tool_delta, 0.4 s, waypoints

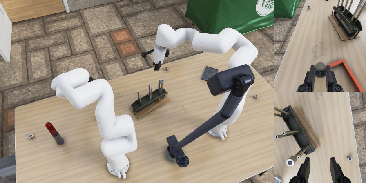R 100 989 966, -12 99 -3, -11 2 99, 42. L -305 1126 865, 72 64 27, 35 0 -94, 23. Camera 1256, -2 80 61, 100 2 0

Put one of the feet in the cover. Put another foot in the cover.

R509526520511570474500 L582501557500558499477
